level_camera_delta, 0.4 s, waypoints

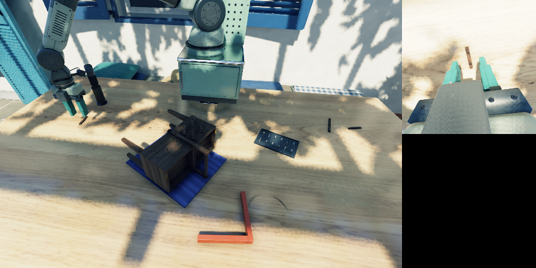R -496 455 644, 0 100 0, -100 0 7, 40. Camera 502, 1 66 75, 100 -1 0

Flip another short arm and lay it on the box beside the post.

R498534478500500500479
